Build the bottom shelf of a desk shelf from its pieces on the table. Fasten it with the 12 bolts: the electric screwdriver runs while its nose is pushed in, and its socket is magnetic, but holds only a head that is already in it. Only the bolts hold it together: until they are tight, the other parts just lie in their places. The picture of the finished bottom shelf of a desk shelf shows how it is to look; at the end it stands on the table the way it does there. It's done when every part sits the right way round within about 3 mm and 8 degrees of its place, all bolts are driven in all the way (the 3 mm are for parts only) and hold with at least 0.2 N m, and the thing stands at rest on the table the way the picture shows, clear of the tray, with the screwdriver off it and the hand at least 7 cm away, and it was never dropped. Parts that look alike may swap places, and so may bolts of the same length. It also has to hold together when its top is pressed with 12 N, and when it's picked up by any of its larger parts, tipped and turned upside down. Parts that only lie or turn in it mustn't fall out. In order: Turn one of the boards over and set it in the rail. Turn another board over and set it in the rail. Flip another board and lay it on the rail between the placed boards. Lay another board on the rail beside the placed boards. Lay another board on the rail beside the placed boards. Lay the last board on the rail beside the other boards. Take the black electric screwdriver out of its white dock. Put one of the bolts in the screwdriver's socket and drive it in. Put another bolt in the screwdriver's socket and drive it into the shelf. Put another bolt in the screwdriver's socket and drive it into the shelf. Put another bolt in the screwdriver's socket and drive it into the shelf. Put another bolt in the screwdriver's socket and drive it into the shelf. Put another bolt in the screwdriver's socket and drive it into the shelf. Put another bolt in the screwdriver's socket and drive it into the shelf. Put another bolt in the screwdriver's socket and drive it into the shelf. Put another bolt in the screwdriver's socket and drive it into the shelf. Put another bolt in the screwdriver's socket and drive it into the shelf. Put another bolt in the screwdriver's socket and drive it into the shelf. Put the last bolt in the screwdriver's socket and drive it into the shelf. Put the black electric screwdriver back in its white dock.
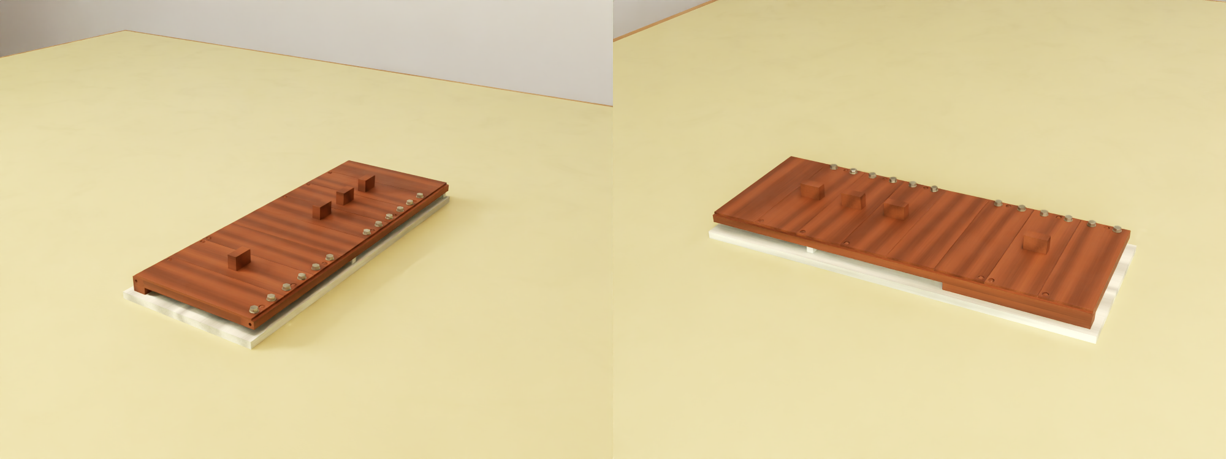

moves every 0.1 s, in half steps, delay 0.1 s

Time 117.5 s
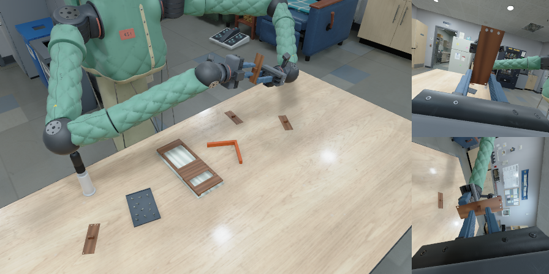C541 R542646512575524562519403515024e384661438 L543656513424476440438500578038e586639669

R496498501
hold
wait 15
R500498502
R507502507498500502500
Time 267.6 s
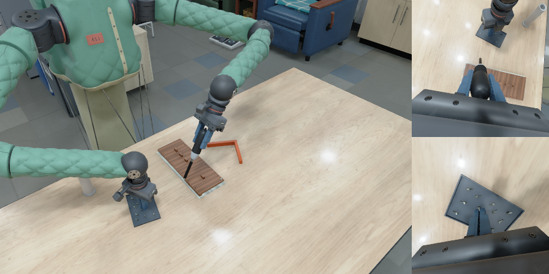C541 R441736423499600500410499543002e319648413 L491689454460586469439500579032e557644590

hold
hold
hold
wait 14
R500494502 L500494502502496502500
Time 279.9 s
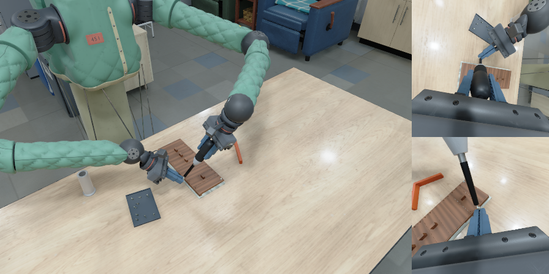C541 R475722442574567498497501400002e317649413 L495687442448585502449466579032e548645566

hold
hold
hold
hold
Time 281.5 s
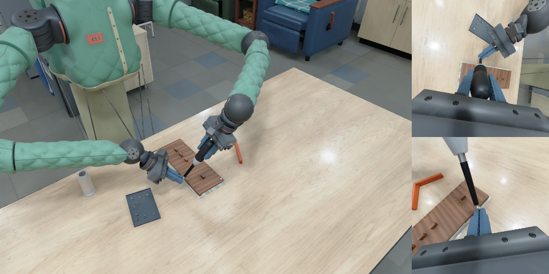C541 R475722442574567498497501400002e317649413 L495687442448585502449466579032e548645566

hold
hold
L502498502
L510484502
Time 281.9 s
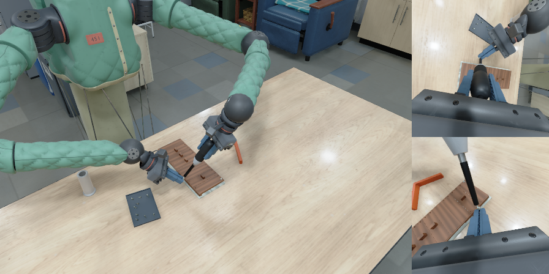C541 R475722442574567498497501400002e317649413 L495687442448585503449466579032e548645566

L518468501
L524458502
L524454502
L520458503
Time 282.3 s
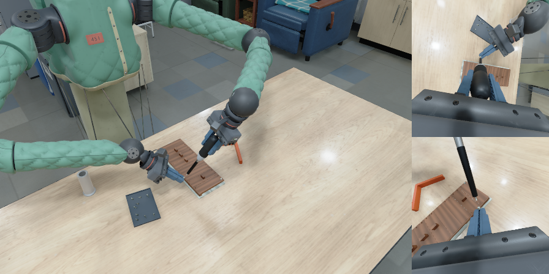C541 R476721442575566498497501400002e317649413 L499681442448586502449467579032e549643566

L514472504
L508486503
L502494502
hold
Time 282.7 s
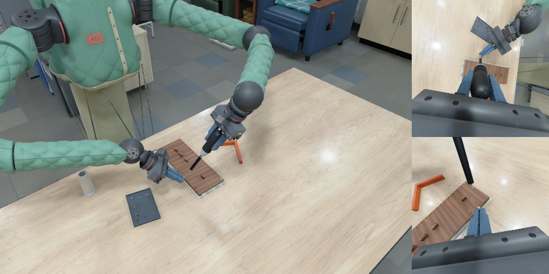C541 R476721442575566498497501400002e317649413 L502677442448586502449467579032e549640567

hold
hold
hold
hold
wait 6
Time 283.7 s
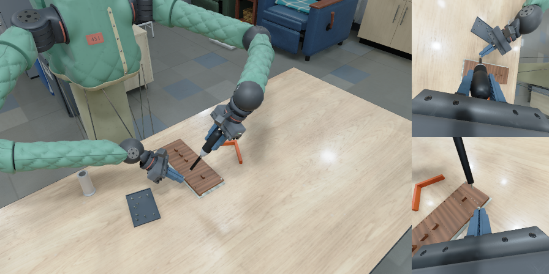C541 R476721442575566498497501400002e317649413 L502677442448586502449467579032e549640566

hold
hold
hold
hold
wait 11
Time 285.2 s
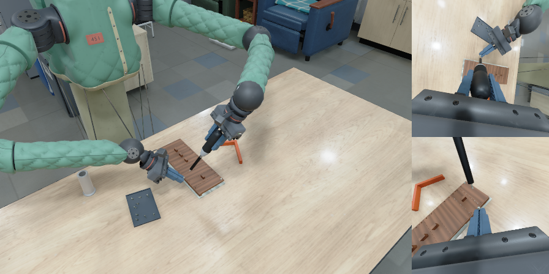C541 R476721442575566498497501400002e317649413 L502677442448586502449467579032e549640566

hold
hold
hold
hold
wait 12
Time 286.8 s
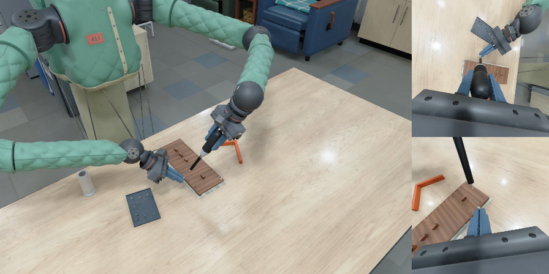C541 R476721442575566498497501400002e317649413 L502677442448586502449467579032e549640566

hold
hold
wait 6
L498496502508486499500
L492500501520464499500
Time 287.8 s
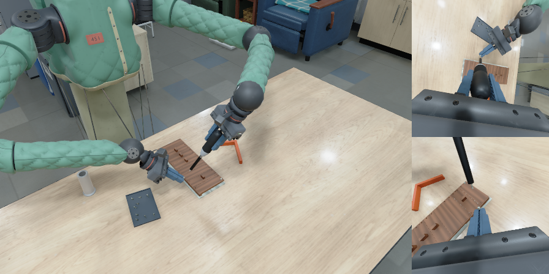C541 R476721442575566498497501400002e317649413 L502677442448586502448467579032e549640566

L490502502529450498500
L491502503531448499500
L493500503533446499500
L495500503533446499500
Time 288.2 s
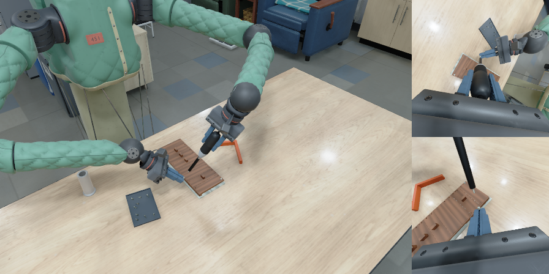C541 R476721442575566498497501400002e317649413 L500678441449586502427456551032e549638566

L495500503533446497500
L494500501531444497500e494484485
L494500501531444497500
L493500503531444499500
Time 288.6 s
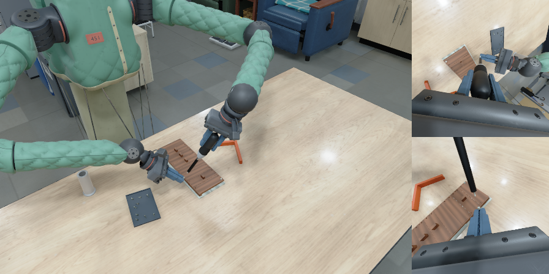C541 R476721442575566498497501400002e317649413 L499679441450587502414450506032e550635566

L493502503531444499500
L495500503531446497500
L495500503531444497500
L494500501531444499500
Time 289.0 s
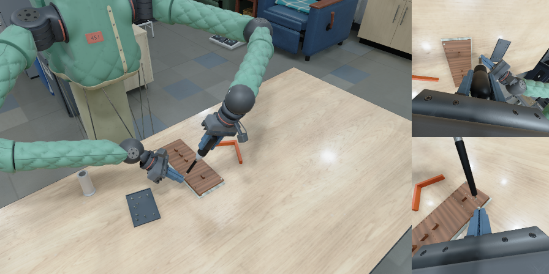C541 R476721442575566498497501400002e317649413 L498681441452587502422458454032e550631565

L493500503531444499500
L495500503531444497500
L495502503529444496500e494484485
L491504503527446498500
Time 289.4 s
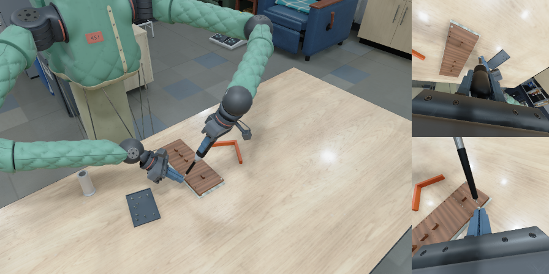C541 R476721442575566498497501400002e317649413 L497682441453588502449474418032e550628564

L491508505520462499500
L489516504510484500500
L491512503
hold
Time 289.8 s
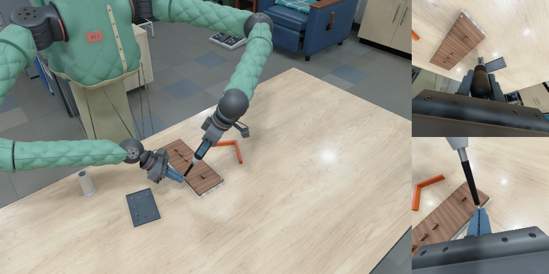C541 R476721442575566498497501400002e317649413 L494685441454589502469486406032e550626564

hold
hold
hold
hold
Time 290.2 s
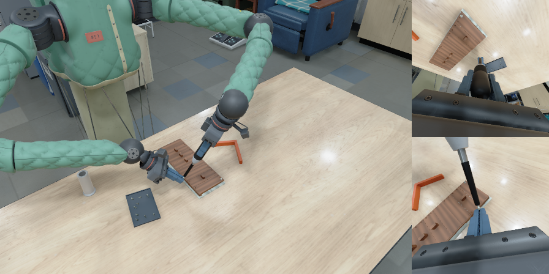C541 R476722442575566498497501400002e317649413 L494685441454589502469485406032e550626564

hold
hold
hold
hold
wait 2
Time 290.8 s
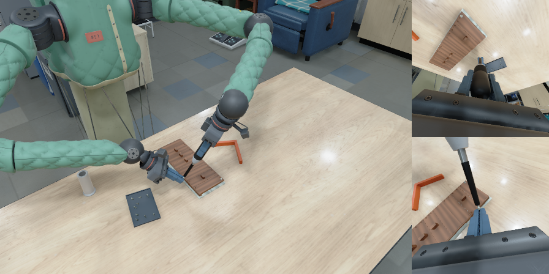C541 R476722442575566498497501400002e317648413 L494685441454589502469485406032e549626564

hold
hold
hold
hold
hold
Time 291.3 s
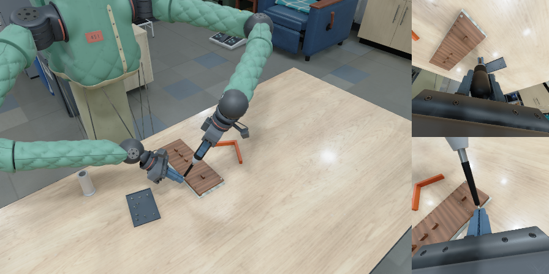C541 R476722442575566498497501400002e317648413 L495685441454589502469485406032e550626564

hold
hold
hold
hold
hold
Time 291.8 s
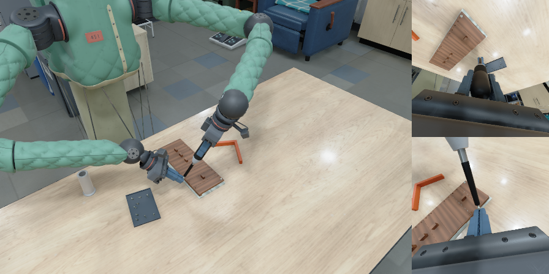C541 R476722442575566498497501400002e317648413 L495685441454589502469485406032e550626564

hold
hold
hold
hold
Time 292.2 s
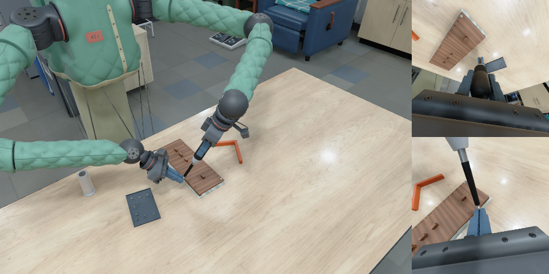C541 R476722442575566498497501400002e317648413 L495685441454589502469485406032e550626564

hold
hold
hold
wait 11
L497504504
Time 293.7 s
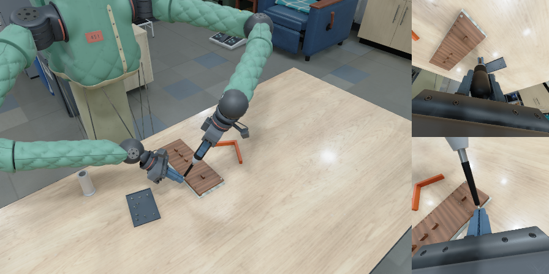C541 R476722442575566498497501400002e317648413 L495685441454589502469485406032e550626564

L497510504
L497510504
L497508504
L495506503
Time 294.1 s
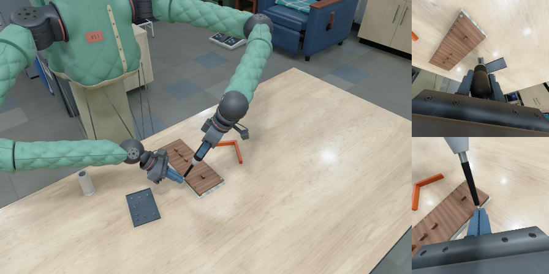C541 R475722442574567498497501400002e317648413 L494686441453588502469485406032e549627564

L495508503
L493508503
L493506503498502502500
L493506505482534501500
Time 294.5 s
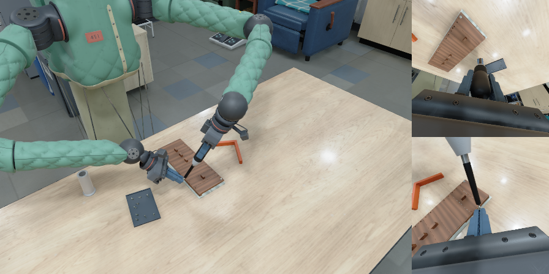C541 R475722442574567498497501400002e317648413 L494687441454589501469485406032e549627563

L493506507463574502500
L495506507453596503500
L495506505451600505500
L493506505451600505500
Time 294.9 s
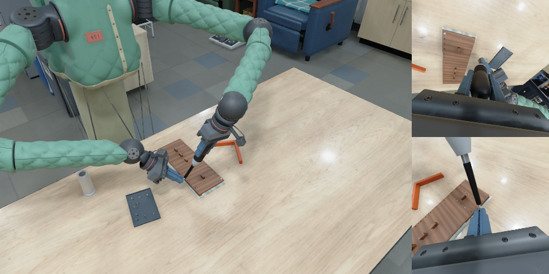C541 R475722442574567499497501400002e317648413 L494687441454589500428462442032e549631564

L493506507451598505500
L493506507451598505500
L495506505451600505500e488530486
L493506505451598503500
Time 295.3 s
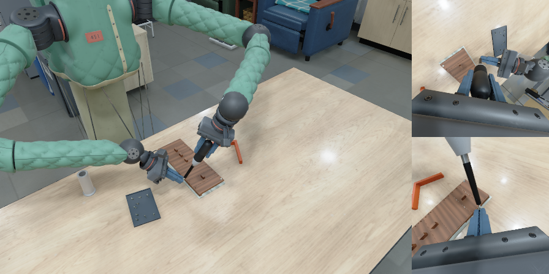C541 R475722442574567499497501400002e317648413 L494687441452588501414453519032e549638565

L493504505451598503500
L493506505461582504500
L495506505481544503500
hold
